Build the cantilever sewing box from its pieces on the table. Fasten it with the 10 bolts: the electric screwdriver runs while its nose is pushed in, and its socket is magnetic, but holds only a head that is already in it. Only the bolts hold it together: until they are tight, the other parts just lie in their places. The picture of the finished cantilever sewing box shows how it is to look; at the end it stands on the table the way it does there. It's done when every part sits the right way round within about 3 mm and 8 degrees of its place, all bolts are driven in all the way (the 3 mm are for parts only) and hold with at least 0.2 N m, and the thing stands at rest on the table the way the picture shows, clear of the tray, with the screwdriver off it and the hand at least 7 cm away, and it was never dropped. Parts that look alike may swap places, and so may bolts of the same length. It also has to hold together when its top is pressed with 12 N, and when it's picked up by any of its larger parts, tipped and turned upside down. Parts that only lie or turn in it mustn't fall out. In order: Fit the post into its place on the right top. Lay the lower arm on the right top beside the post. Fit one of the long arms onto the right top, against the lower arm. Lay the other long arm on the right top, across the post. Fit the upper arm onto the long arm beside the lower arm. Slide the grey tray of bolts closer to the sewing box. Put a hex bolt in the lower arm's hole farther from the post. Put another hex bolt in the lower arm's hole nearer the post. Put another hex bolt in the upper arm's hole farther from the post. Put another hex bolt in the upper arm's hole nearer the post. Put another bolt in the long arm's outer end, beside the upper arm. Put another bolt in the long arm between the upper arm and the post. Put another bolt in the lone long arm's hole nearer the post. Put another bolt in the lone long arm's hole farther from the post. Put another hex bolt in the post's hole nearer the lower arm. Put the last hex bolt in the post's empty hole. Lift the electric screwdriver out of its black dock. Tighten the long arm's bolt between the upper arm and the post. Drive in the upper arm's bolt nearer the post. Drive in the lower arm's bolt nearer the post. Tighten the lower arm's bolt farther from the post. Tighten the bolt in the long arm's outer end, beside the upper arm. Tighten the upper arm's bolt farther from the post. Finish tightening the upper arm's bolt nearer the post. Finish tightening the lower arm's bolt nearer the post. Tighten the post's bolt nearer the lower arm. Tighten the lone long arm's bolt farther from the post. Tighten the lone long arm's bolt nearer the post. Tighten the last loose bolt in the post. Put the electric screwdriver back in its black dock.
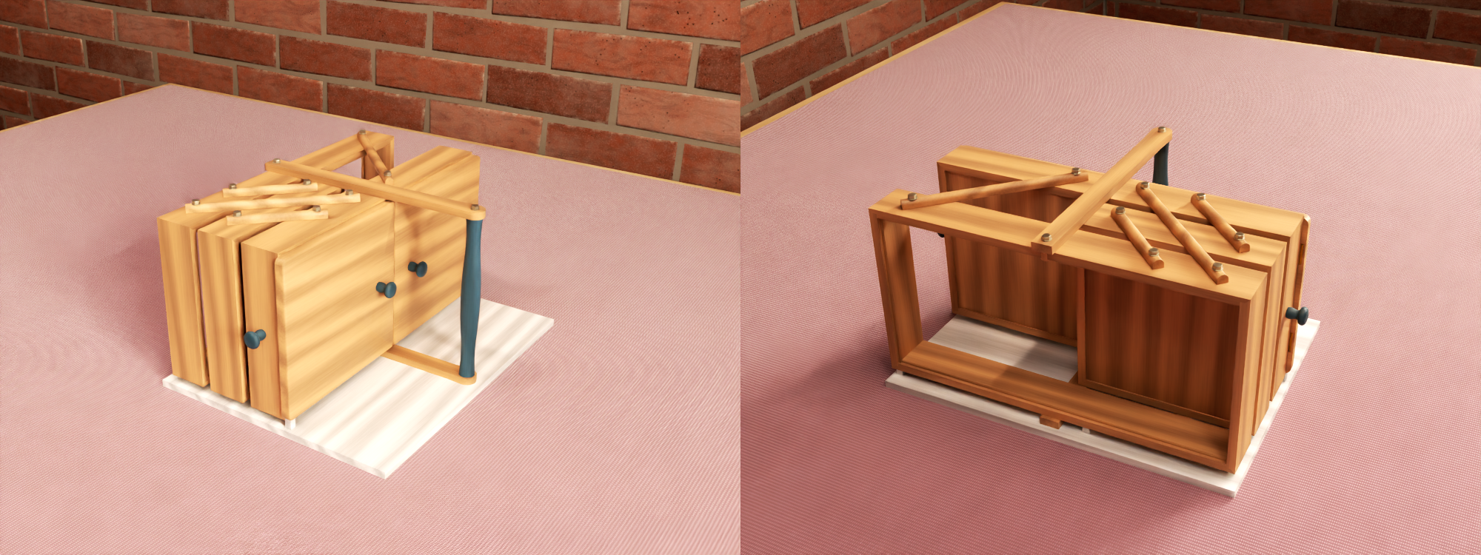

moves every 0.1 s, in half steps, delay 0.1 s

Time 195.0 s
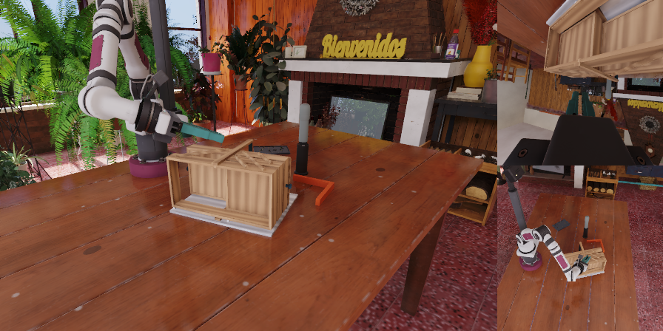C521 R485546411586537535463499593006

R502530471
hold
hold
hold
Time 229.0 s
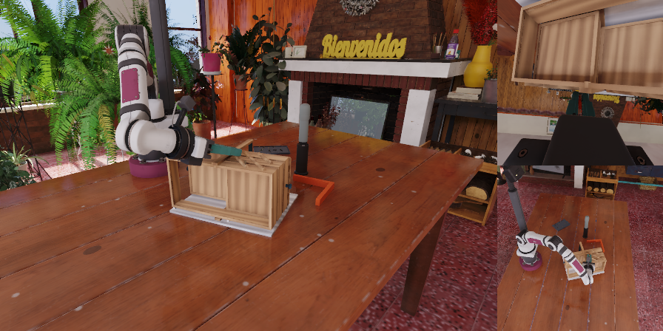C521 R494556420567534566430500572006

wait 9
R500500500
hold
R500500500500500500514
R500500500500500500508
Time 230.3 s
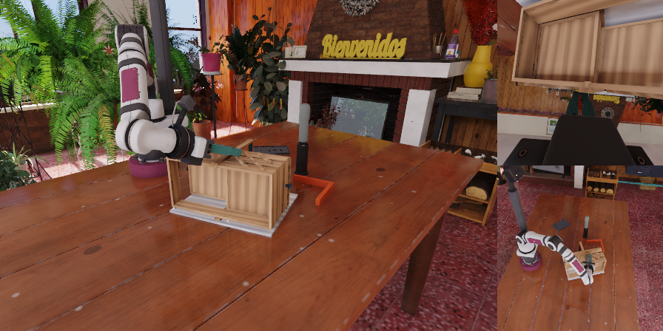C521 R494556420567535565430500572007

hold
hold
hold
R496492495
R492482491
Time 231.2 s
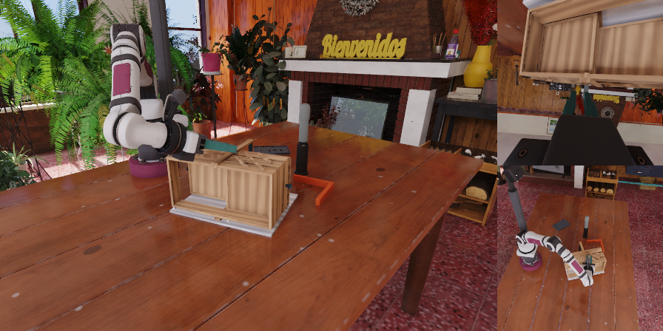C521 R489551415567535565430500572014

R474490474
hold
hold
hold
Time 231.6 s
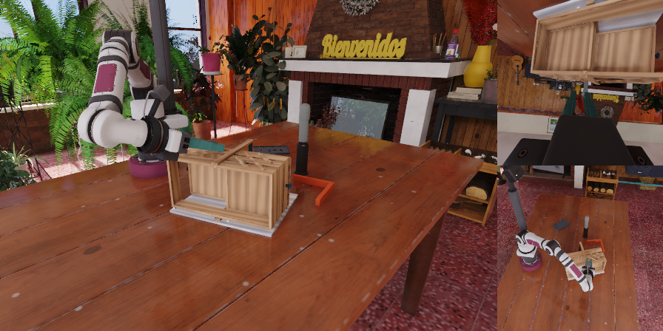C521 R484550411567535565430500572014

hold
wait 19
R497484514498498499500
R494464535496496500500
R507454557489490503500
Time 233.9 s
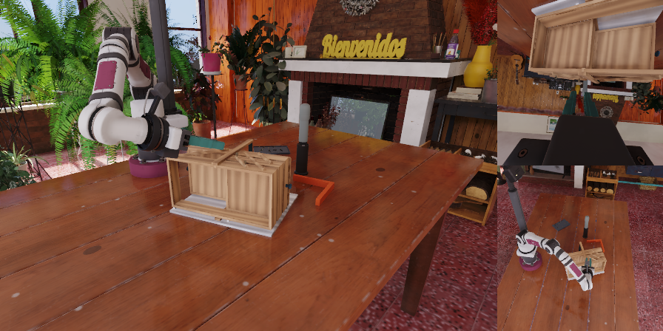C521 R484548413567535565430501571014

R526458572484484505495
R541470581479478504500
R551482584475476504500
R556494584473474503500
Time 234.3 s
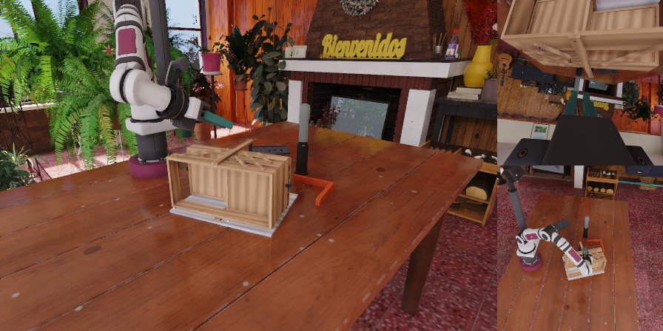C521 R490540428559545567422508563008

R556502584472474505500
R555508582472474505500
R555512582472476505500
R552516582472476505500
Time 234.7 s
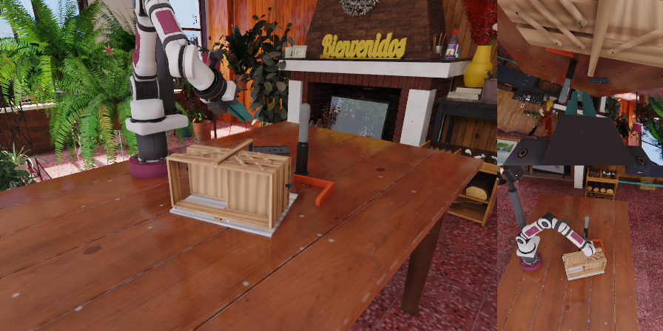C521 R501541445545561566412516545008

R549518583473476503500
R549520583473474503500
R547524584473476503500
R543526586473476503500
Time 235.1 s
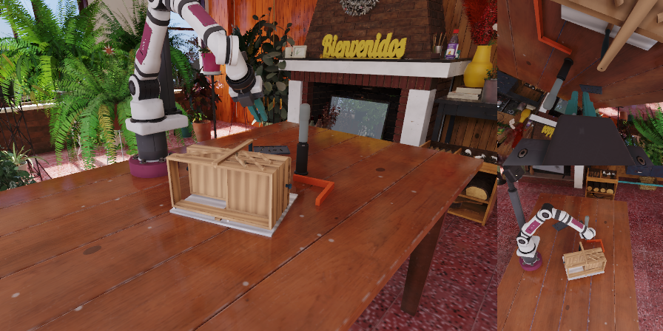C521 R511545463531574559405520525008

R537526588473476503500
R535530589473476503500
R532532589473478503500
R529532590475478504500
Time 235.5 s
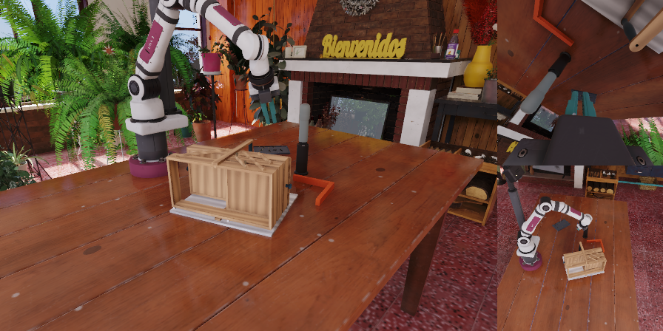C521 R519552481520586548402520504008

R527532591475478504500
R524534592476478502500
R522536591476478502500
R522540591476478502500
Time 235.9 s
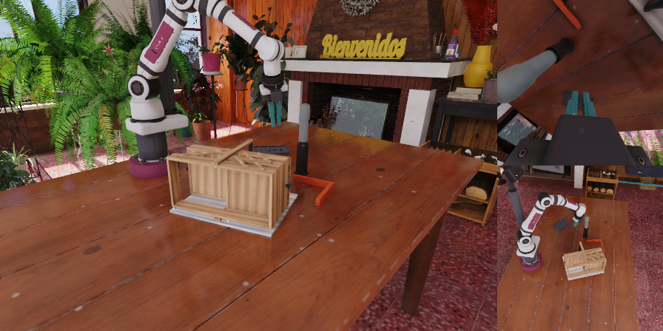C521 R525560502509595531403515483008

R519542591478480502500
R515544591478480502500
R514546589480480503500
R515550587480482503500
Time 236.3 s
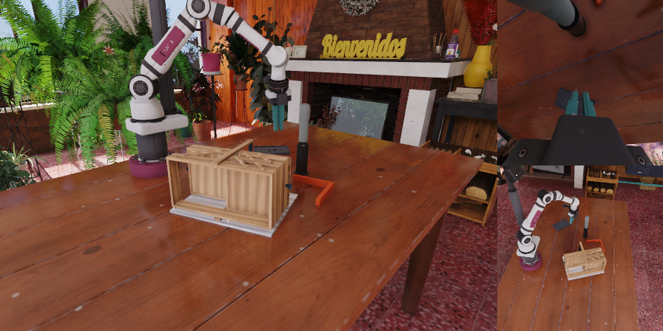C521 R527568518504598518406509468008

R516552585481482501500
R518556582484484500500
R524562576486486501500
R527564561488490500500
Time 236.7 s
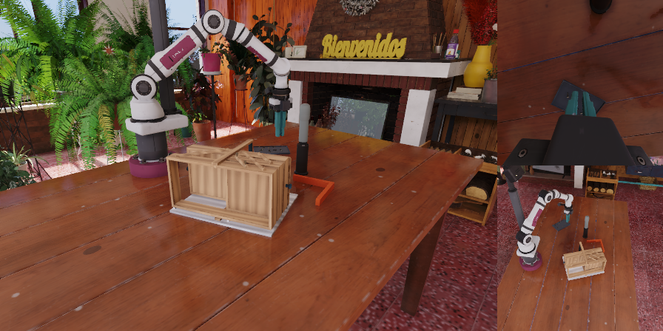C521 R531579535500600505410502457008

R530560545494494499500
R522540526499496497500
R512518511501498498500
hold
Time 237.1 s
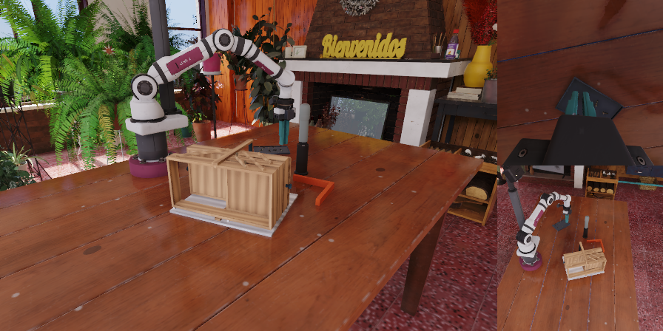C521 R535589543500600500412499452008

hold
hold
hold
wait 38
R499502502498500499500
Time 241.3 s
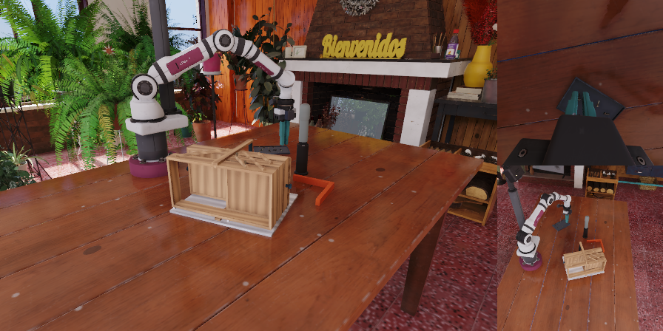C521 R536589543500600500412500452008

R492510514493500496500
R484518528486498492500
R485522531481498489500
R489522524479498488500
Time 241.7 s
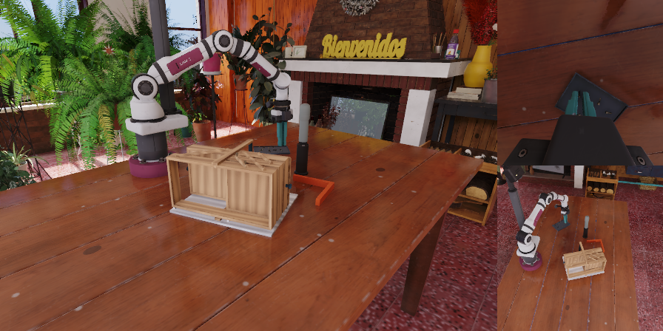C521 R534592547504600493412500452008

R494520515484498491500
R496518507491498495500
R498516503
R500512500
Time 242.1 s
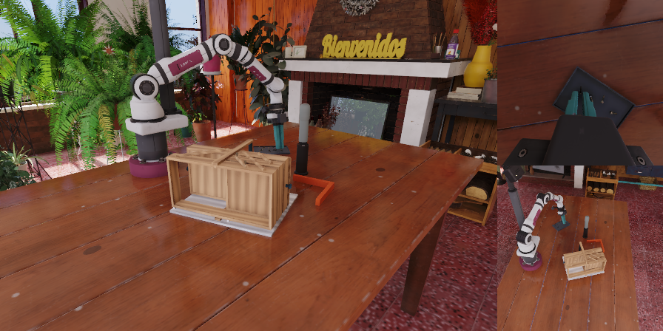C521 R533596549509598484413500451008

R500506500
hold
hold
R500502500500500500492
hold
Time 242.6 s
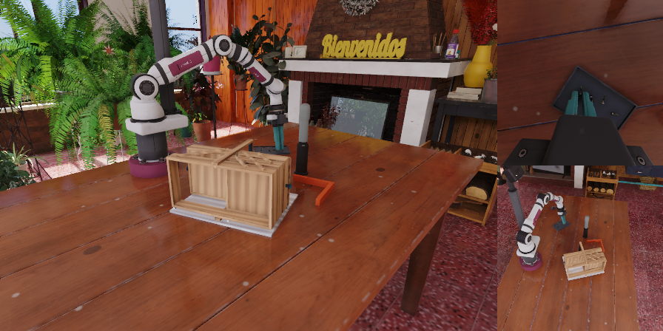C521 R533597550509598484413500451008

hold
hold
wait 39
R497488498
R493466496
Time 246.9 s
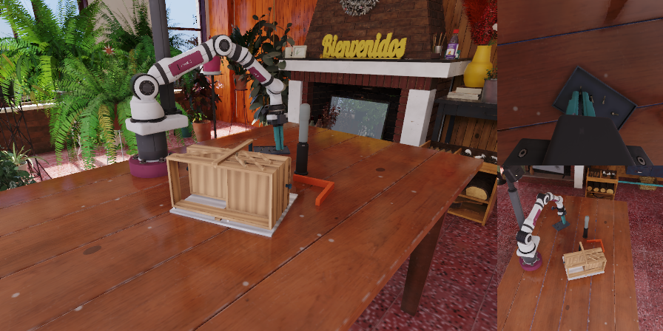C521 R532596549509598484413500451006

R487444479503502499500
R476432457507508499500
R478430437514512499500
R488432424517516498500
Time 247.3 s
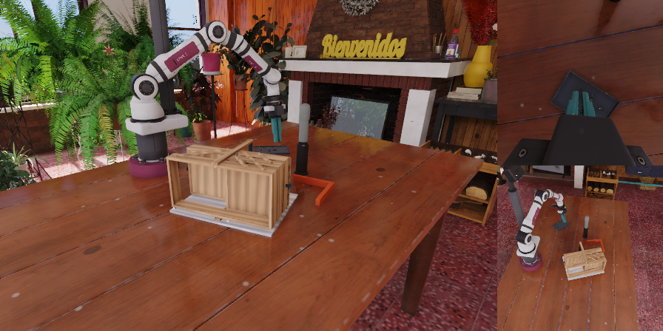C521 R529585544511599488412504454006

R496438417520518497500
R499442412523520497500
R501446409525522496500
R502448407526522494500
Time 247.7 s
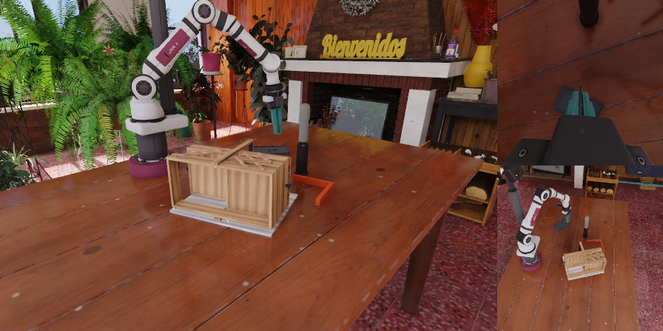C521 R528572526513599503407513467006

R501452406526522494500
R502456404528522495500
R500460403528524495500
R496462401528524495500
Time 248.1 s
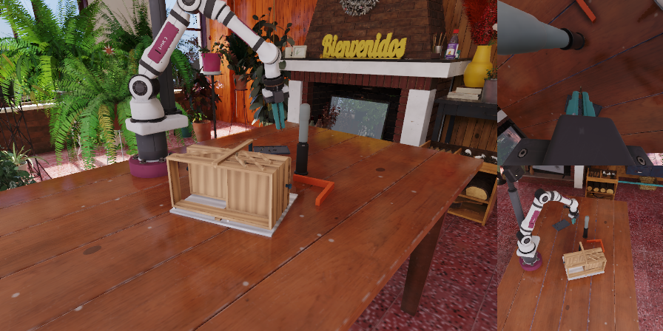C521 R529562507519596521403522486006

R492462401528524495500
R491464403529524493500
R489466402529526493500
R486468403529526493500
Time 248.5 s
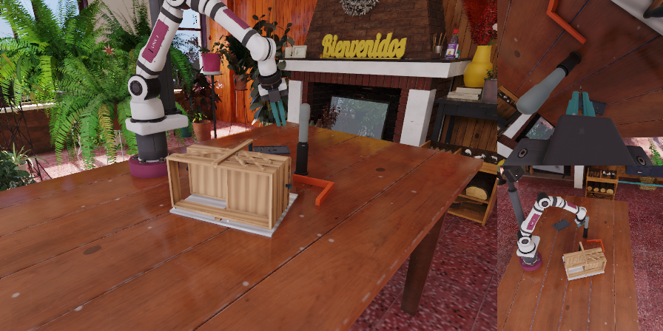C521 R527554487528589536404527508006

R483468405529524493500
R480470406529524493500
R475474406531524494500
R471476405531524494500
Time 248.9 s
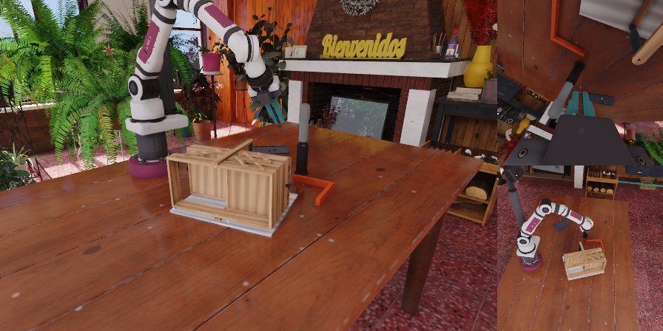C521 R523548467539578549409527530006

R469478404529524493500
R467478405529524493500
R464482406529524493500
R462486405529524493500
